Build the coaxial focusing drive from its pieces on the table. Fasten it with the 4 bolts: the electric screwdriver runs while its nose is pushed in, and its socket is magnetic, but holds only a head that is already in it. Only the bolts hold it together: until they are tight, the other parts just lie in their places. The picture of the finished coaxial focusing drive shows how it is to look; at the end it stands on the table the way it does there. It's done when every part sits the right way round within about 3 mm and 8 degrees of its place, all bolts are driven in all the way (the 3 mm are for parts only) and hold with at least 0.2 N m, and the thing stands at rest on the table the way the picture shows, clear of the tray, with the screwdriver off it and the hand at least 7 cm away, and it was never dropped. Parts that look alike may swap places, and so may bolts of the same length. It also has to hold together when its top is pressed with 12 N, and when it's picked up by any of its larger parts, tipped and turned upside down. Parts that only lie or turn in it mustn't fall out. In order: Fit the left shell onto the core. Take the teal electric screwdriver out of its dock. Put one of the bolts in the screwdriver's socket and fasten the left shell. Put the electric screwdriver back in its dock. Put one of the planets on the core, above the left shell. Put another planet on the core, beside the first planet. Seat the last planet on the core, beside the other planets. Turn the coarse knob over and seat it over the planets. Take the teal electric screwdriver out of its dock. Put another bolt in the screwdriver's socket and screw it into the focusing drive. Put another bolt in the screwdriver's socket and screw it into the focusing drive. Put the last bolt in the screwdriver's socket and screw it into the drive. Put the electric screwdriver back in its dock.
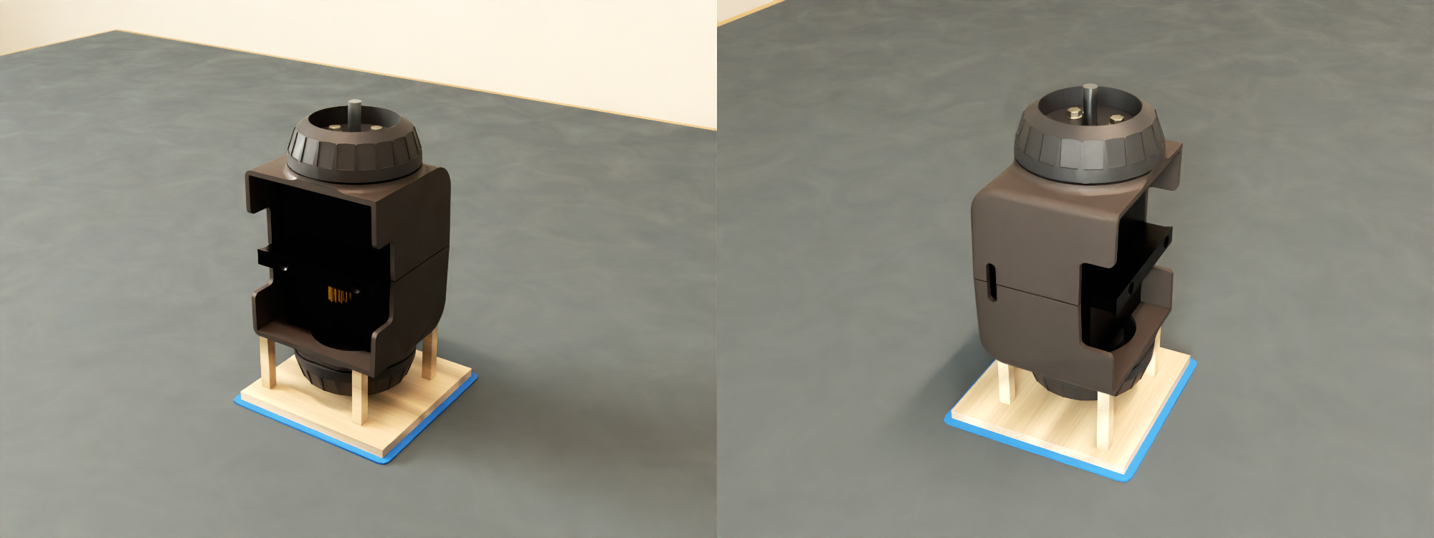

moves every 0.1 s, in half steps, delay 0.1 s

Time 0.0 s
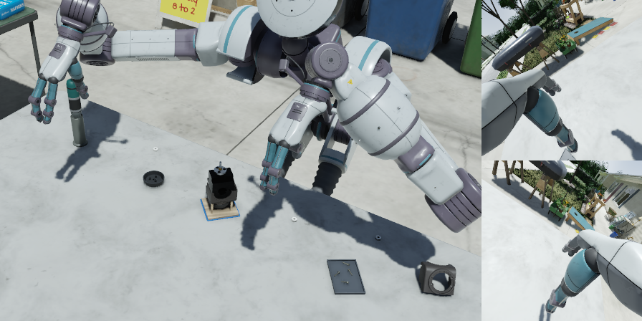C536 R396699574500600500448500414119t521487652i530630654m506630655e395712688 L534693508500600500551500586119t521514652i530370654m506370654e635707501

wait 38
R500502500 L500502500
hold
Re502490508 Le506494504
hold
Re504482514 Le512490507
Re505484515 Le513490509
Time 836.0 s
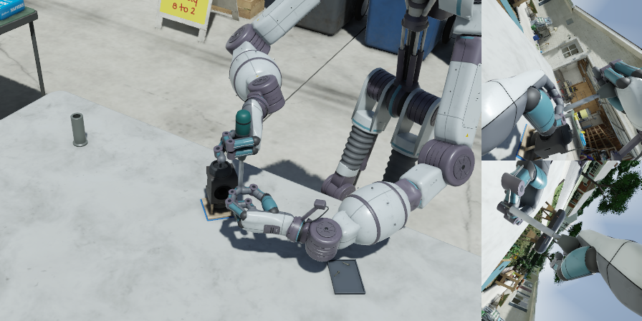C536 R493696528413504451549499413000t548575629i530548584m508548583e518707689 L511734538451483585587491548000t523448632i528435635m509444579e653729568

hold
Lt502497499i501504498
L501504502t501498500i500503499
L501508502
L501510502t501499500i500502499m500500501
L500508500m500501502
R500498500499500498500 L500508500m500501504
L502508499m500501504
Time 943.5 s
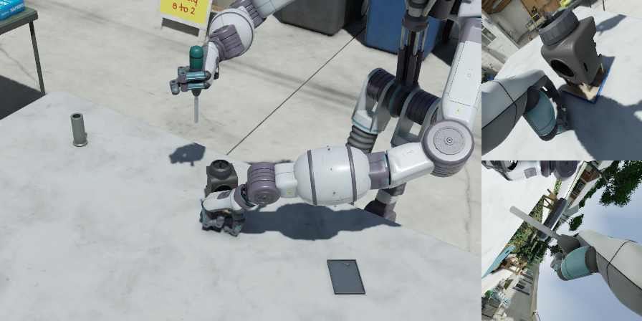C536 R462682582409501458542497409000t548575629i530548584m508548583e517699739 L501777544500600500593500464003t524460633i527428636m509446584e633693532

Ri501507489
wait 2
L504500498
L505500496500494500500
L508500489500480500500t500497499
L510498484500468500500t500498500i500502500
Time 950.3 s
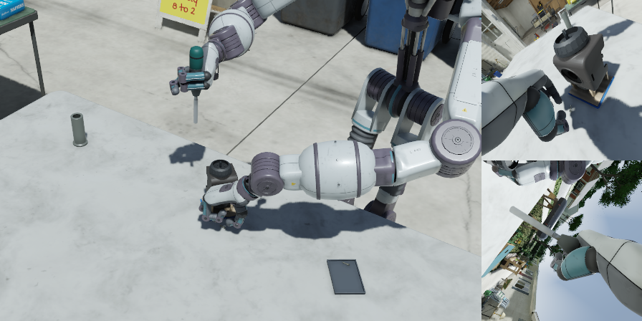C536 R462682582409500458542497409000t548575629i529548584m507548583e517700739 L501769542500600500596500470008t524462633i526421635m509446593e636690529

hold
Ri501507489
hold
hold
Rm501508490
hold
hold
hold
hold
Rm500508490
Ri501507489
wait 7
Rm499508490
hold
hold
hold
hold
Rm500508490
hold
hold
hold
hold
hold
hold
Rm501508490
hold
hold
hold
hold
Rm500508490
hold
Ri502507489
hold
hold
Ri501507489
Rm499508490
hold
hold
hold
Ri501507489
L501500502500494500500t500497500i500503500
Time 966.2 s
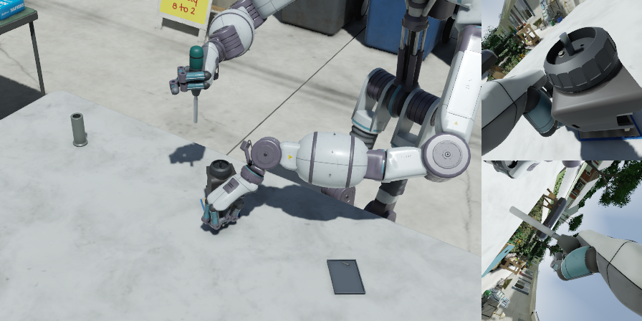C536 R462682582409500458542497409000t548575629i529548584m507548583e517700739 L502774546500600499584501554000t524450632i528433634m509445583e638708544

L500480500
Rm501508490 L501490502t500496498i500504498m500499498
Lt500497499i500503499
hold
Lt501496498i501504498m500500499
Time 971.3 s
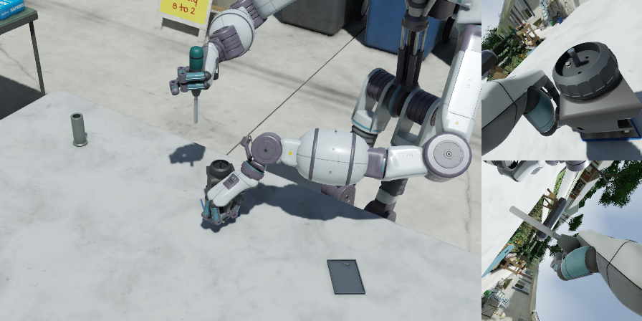C536 R462682582409500458542497409000t548575629i530548584m508548583e517700739 L502770546500600499584501554000t525449633i528433635m509444579e638707543

L502468499500504500500
L506466495500512500500
Ri501507489 L512466488500522500500
L518464481500532500500
L519462480502538499500e526454448
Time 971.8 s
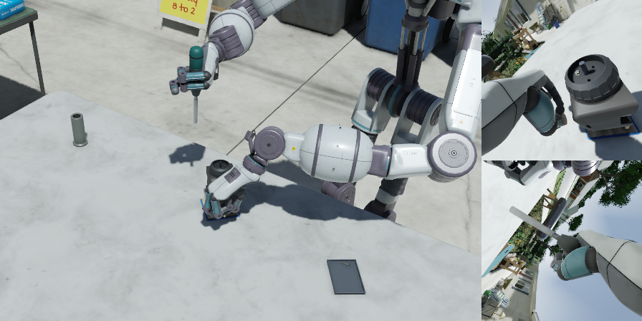C536 R462682582409500458542497409000t548575629i529548584m508548583e517700739 L503764545500600499588501548000t525449633i528433635m509444579e640704539

L523464478502540499500
L523466478502540499500
L526470479502540499500
Rm501508490 L526476481502540499500
L525486482502540499500
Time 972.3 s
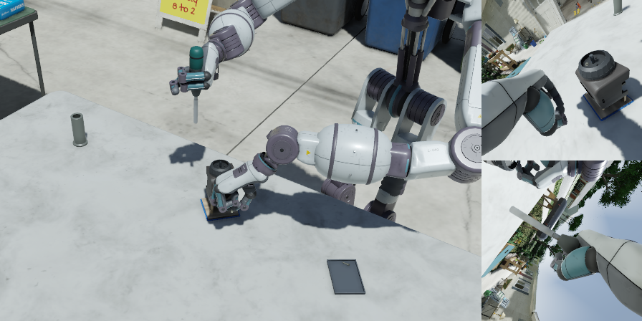C536 R462682582409500458542497409000t548575629i529548584m508548583e517700739 L508755540500600498599500515000t525449633i528434635m509444579e647693527

Ri501507489 L523494483503540501500
L521496484503540501500
L522498485502540499500
Rm500508490 L521498484502542499500
L523500483502542499500
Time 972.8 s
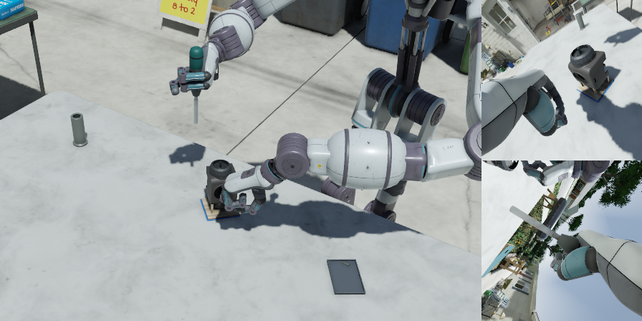C536 R462682582409500458542497409000t548575629i529548584m508548583e517700739 L514753536500600499598500481000t525449633i528434635m509444579e651685521

L523500483502540499500
L524500485502540499500
L523498483502540499500
L522498481502542499500
Rm500508489 L523500483502542499500
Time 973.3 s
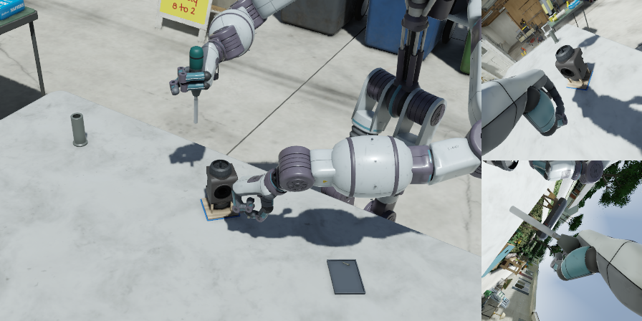C536 R462682582409500458542497409000t548575629i529548584m508548583e517700739 L520753532499600499585500447000t526449633i528434635m509444579e651682520

L521502484502540499500e479490499
L521504484501538497500
Rm499508490 L520510482499538498500
L521518484499536498500
L521526484499536498500
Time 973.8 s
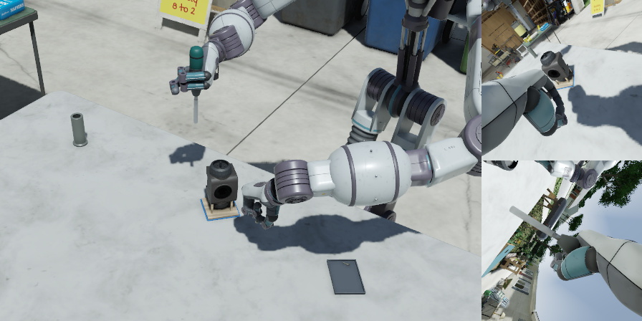C536 R462682582409500458542497409000t548575629i529548584m508548583e517700739 L525754527499600500562500421000t526449633i528434635m509444579e647681520

L520534482499536498500
L520544482499538498500
L520550482501540497500
Rm500508489 L518546483501540497500
L519542484499536498500
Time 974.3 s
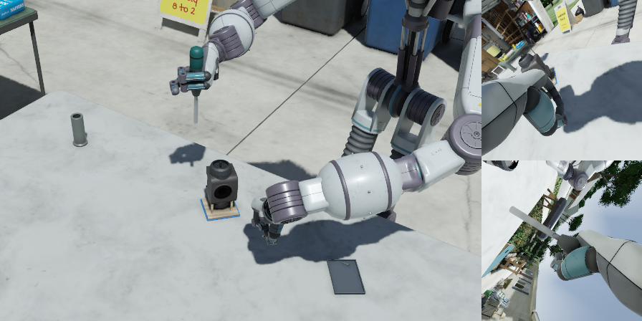C536 R462682582409500458542497409000t548575629i529548584m507548583e517700739 L531763523499600500533501406000t526449633i528434635m509444579e639683523

L516536488497526499500
L510530493497516499500
L505524496
Ri502507489m501508490 L502522499
L502522499e491500504
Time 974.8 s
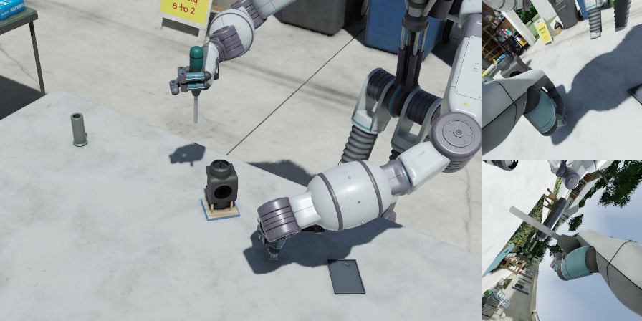C536 R462682582409500458542497409000t548575629i529548584m507548583e517700739 L534772520499600500513500401000t526449633i528434635m509444579e632684526

L500520500
Ri501507489 L500514500
hold
Rm500508490 Lt500495497
hold
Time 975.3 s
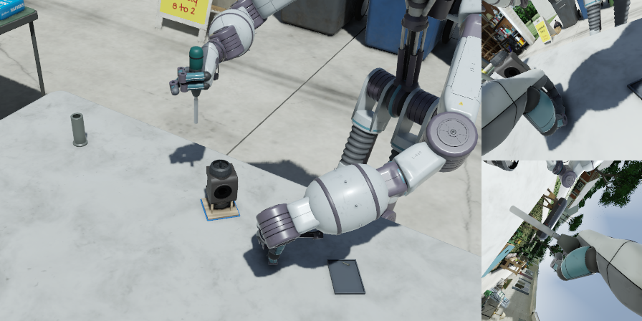C536 R462682582409500458542497409000t548575629i530548584m508548583e517700739 L534777520500600500513500401000t526449633i528434635m509444579e630685528

L500500500
Rm499508490
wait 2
Ri501507489
Lt500496498i500503499
Lt500499499i500501499
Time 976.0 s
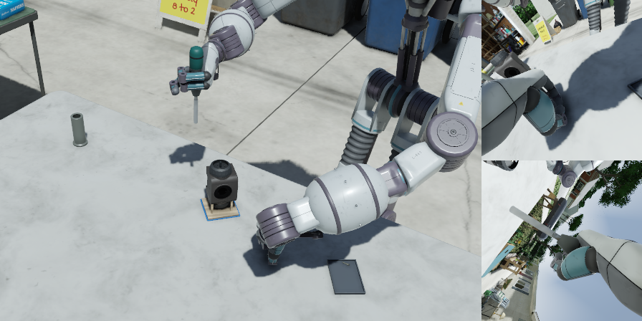C536 R462682582409500458542497409000t548575629i530548584m507548583e517700739 L534776520500600500513500401000t525449633i528434635m509444579e630685528

Lt500501500i500499500
hold
Lt500501500i500499500
Lt500502500i500498500
Rm500508489 Lt500505500i500495500m500501506
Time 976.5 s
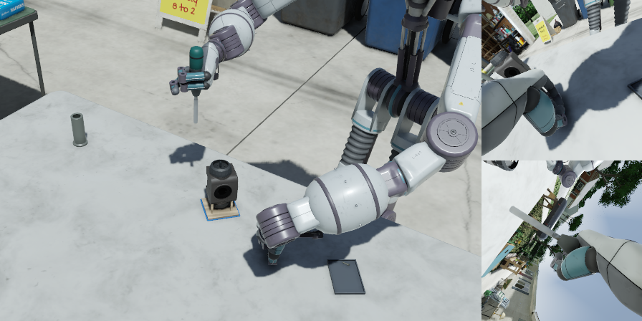C536 R462682582409500458542497409000t548575629i530548584m507548583e517700739 L534776520500600500513500401000t525450633i528433635m509444579e630685528

Lt500509500i499492500m500502509
Lm500502509
Lt499505501i499496501m499500507
Lm499499505
Ri500507489 Lt499501500
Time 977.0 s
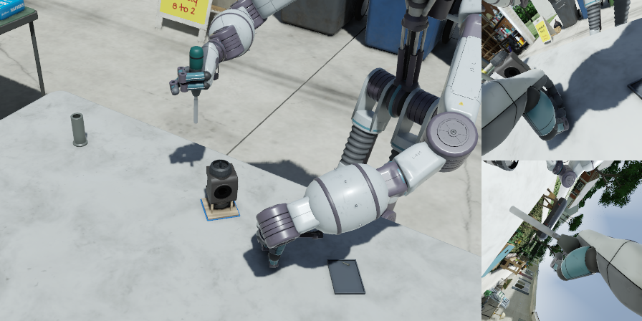C536 R462682582409500458542497409000t548575629i530548584m507548583e517700739 L534776520500600500513500401003t525459633i527425635m509446589e630685528

Lm500500502
hold
Ri501507489
Rm501508490
hold
hold
hold
hold
hold
Ri501507489m500508490
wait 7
Rm499508489
hold
hold
hold
hold
Rm500508490
hold
hold
hold
hold
hold
hold
Rm501508489
hold
hold
hold
hold
Ri502507489
Rm500508490
hold
Ri501507489
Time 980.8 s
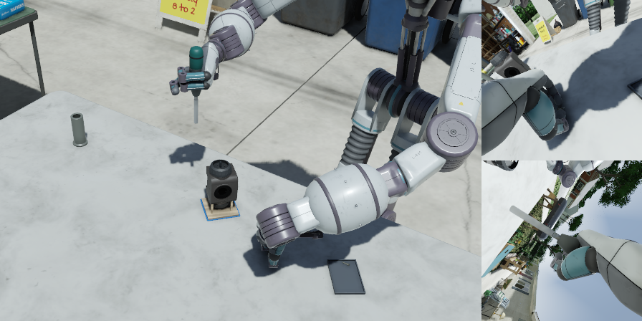C536 R462682582409500458542497409000t548575629i530548584m508548583e517700739 L534776520500600500513500401004t524460633i527424636m508446592e630685528

hold
hold
Rm499508490
hold
Ri501507489
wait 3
Ri501507489
hold
hold
Rm500508490 L500494500i500501500
L501472502t500499500
L503446501500498500500
L504420498500486500500
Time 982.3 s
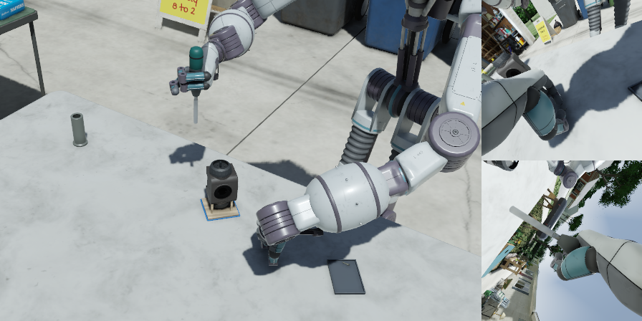C536 R462682582409500458542497409000t548575629i529548584m507548583e517700739 L534773520500600500513500401004t524459633i527425636m508446592e631684527

L504406498502474499500
L500400496503464501500e562468462
L498398496503460501500
L500402500503458501500
Rm501508489 L501404506503460501500
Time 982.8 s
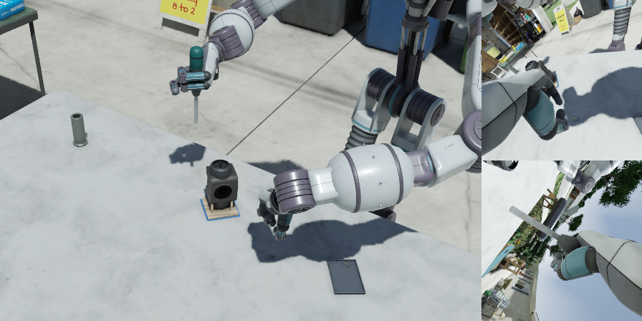C536 R462682582409500458542497409000t548575629i529548584m507548583e517700739 L534749520500600500539500408003t524459633i527425636m508446592e645677518

L502404504500460500500e556466474
L502404499500460500500
L500404496501458502500
L499410498503458501500e543464480
Rm500508490 L500424500503460501500
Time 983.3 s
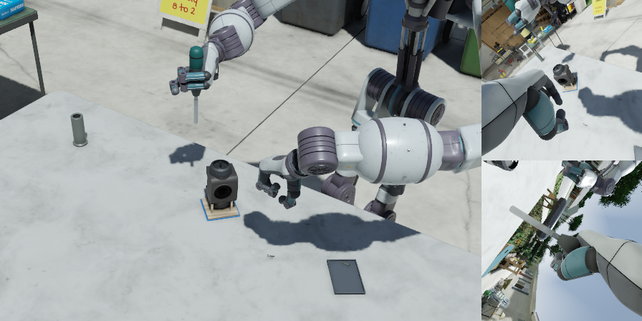C536 R462682582409500458542497409000t548575629i530548584m508548583e517700739 L534725520500600499569499428003t524459633i527425636m508446592e658669512

Ri500507489 L502444499501460502500
L504468500501460502500
L503488501501460502500
Ri501507489 L503500501500460500500
Rm500508489 L503500501500460500500
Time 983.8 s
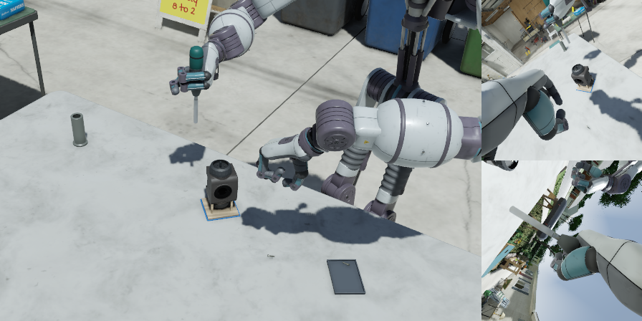C536 R462682582409500458542497409000t548575629i529548584m508548583e517700739 L534715520500600500590500456003t524459633i527425636m508446592e668663509

L502498499501460502500
L503500501501460502500
L503502501498458501500e518494500
L503500501498458501500
L501498502498460501500
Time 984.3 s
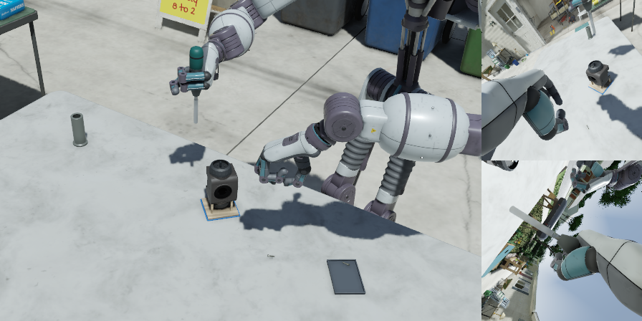C536 R462682582409500458542497409000t548575629i529548584m508548583e517700739 L535715520500600500600500491003t524459633i527425636m508446592e673663509

Rm499508490 L502502504500460500500
L501502502500460500500
L500498500498460501500
L502500499498460501500
L502500499500458500500
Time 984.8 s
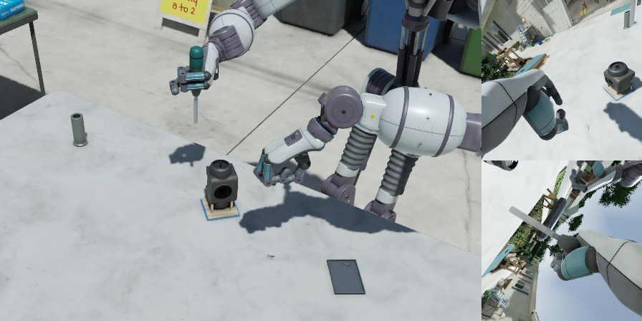C536 R462682582409500458542497409000t548575629i529548584m507548583e517700739 L535715520500600500596500527003t524459633i527425636m508446592e674665510

Rm500508489 L502500499500458500500
L501498502497460499500
L501500502497460499500e475512503
L501500502499460498500
Rm500508490 L503502501499458498500
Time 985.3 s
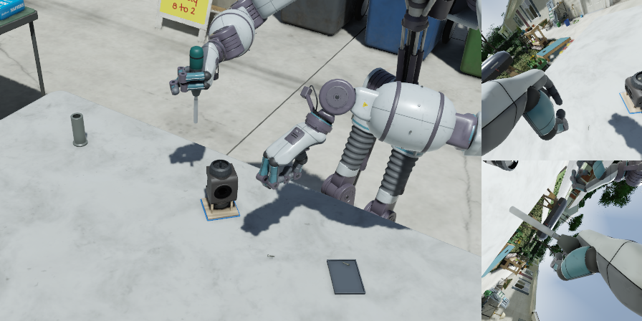C536 R462682582409500458542497409000t548575629i529548584m507548583e517700739 L535715520499600500581501559003t524459633i527425636m508446592e671669512

L501508502499460498500
L500538500499460498500
L499570498499460498500
Rm501508489 L500592500499458498500e468550526
L500596504499460498500
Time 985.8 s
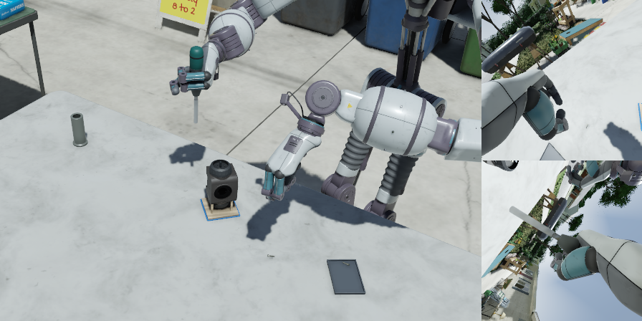C536 R462682582409500458542497409000t548575629i529548584m507548583e517700739 L535724519500600500554500584003t524459633i527425636m508446592e664676515

Ri502507489 L500596504499460498500
L500598504499460498500
L504596503497458499500e465552538
Ri501507489 L505598502497458499500
Rm500508490 L505598502497460499500
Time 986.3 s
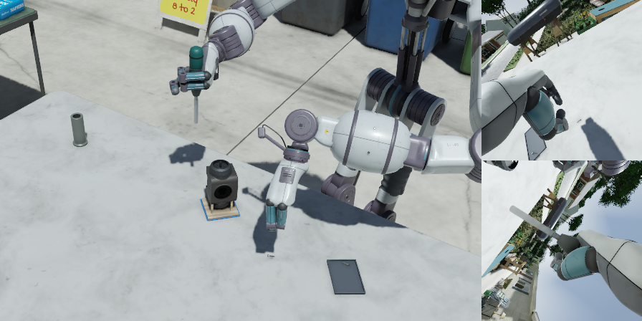C536 R462682582409500458542497409000t548575629i530548584m508547583e517700739 L535748520500600500521500598003t524459633i527425636m508446592e656690523

L504598503499462498500e465548543
L502580504499468498500
Rm499508490 L499556503500478500500
L499530503500488500500
hold
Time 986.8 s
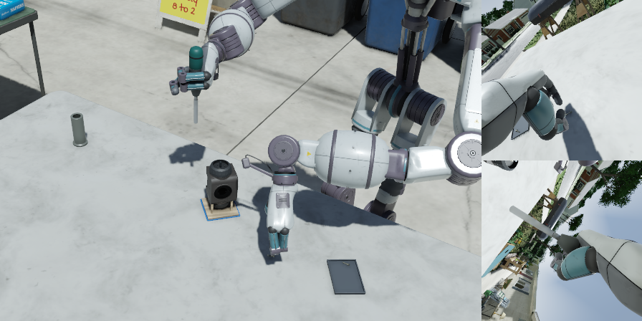C536 R462682582409500458542497409000t548575629i530548584m508548583e517700739 L535767520500600500494500600003t524459633i527425636m508446592e648700533

Ri501507489
hold
hold
L501500502
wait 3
Rm500508490
hold
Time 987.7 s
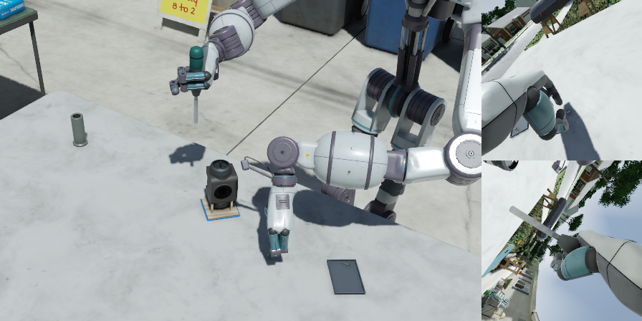C536 R462682582409500458542497409000t548575629i529548584m507548583e517700739 L536768520500600500493500600003t524459633i527425636m508446592e648701534

hold
hold
hold
Ri500507489
hold
hold
Ri501507489
Rm501507489
hold
hold
hold
hold
Rm500508490
hold
Ri501507489
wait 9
Rm499508490
hold
hold
hold
hold
Rm500508490
hold
hold
hold
hold
hold
hold
Ri502507489m501508490
hold
hold
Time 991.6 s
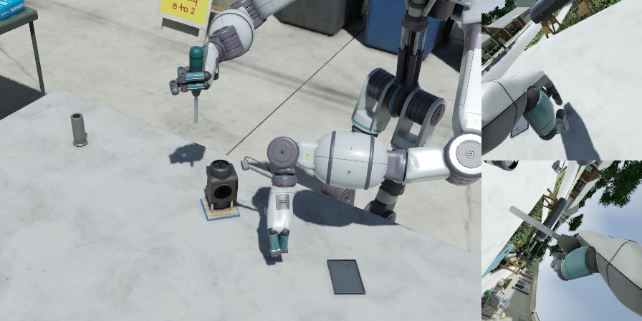C536 R462682582409500458542497409000t548575629i530548584m508548583e517700739 L536768520500600500493500600003t524459633i527425636m508446592e648701534

Ri501507489
hold
hold
Rm500508490
hold
Rm499508489
hold
hold
Ri501507489
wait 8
Rm500508490
hold
Ri500507489
hold
hold
Ri501507489
hold
hold
hold
hold
hold
Rm501508489
hold
Ri501507489
hold
hold
hold
Rm500508490
hold
hold
hold
hold
hold
hold
Rm499508489
hold
hold
hold
hold
Ri502507489
Rm500508490
hold
Ri501507489
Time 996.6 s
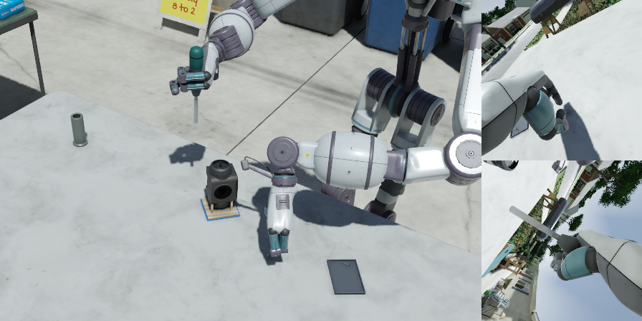C536 R462682582409500458542497409000t548575629i530548584m507548583e517700739 L536768520500600500493500600003t524459633i527425636m508446592e648701534

hold
L500506500
L502520499
Rm500508489 L503528501
L505530502500502500500
L503524501
L502520499
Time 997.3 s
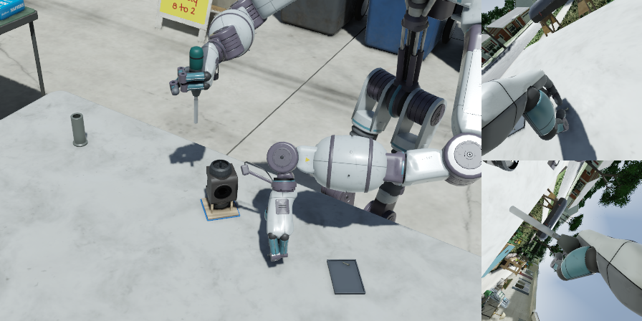C536 R462682582409500458542497409000t548575629i530548584m508548583e517700739 L536772521501600500494500600003t524459633i527425636m508446592e648703535

L502516499
L502512499e500498500
L502510499
L501506497
L502508499
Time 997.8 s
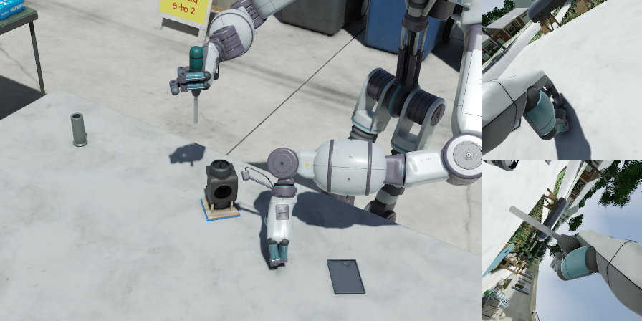C536 R462682582409500458542497409000t548575629i530548584m508548583e517700739 L536776520500600500494500600003t524459633i527425636m508446592e648703536

hold
hold
Li499499501
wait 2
Rm501508490
Li499498501
hold
Li499498502
Rm500508490
Ri500507489
hold
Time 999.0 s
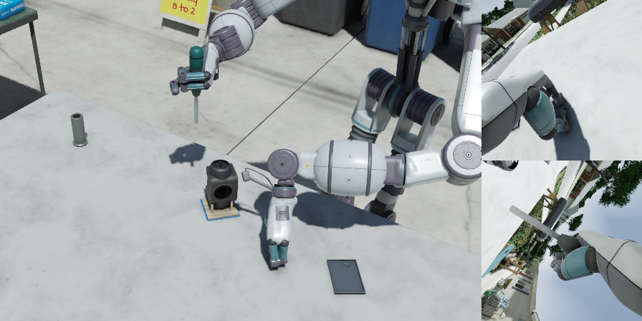C536 R462682582409500458542497409000t548575629i529548584m508548583e517700739 L536777520500600500494500600003t524459633i527425635m508446592e648703536

L502502499
L502500499
Ri501507489m500508489 Li500500501
Lt500498499i500502499m500500499
Lt501495498i501504498m500500496
Lt501494498i501505498
Lm500500496
Rm499508489 Li500503499m500500496
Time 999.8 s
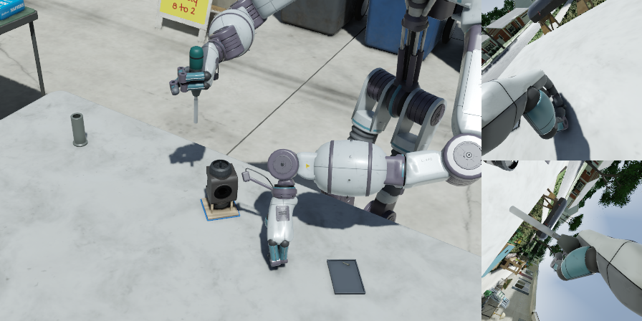C536 R462682582409500458542497409000t548575629i529548584m508548583e517700739 L536777520500600500494500600000t525454631i527428634m508446589e648703536

Lt499503502i499497502m500500503
Li499497502m500500506
Lt499502502i499498502
Lt500498500i500502500m500499501
Rm500508490 Lt501496498i501504498m500500496
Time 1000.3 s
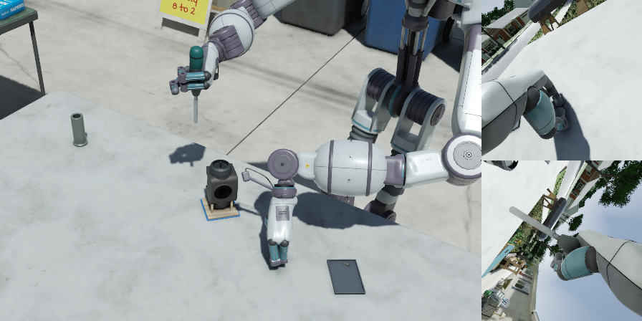C536 R462682582409500458542497409000t548575629i529548584m507548583e517700739 L536777520500600500494500600000t524455633i527428635m508446592e648703536

L501502502t501495498i501505498
Lm500500496
Li500502500m500500496
L500500500i500502500m500500496
Li500501500m500500496
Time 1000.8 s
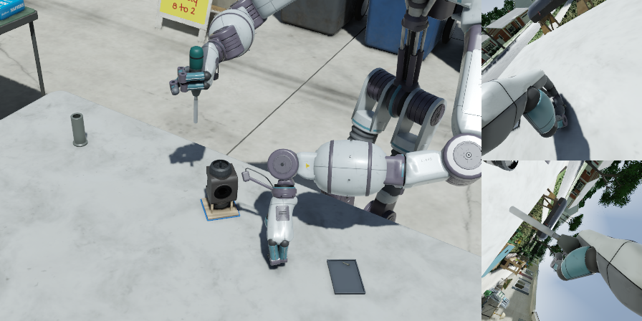C536 R462682582409500458542497409000t548575629i529548584m507548583e517700739 L536777520500600500494500600000t525451631i528432634m508446587e648703536

Rm501508489 Lt500499500
hold
Ri502507489
Lm500500501
hold
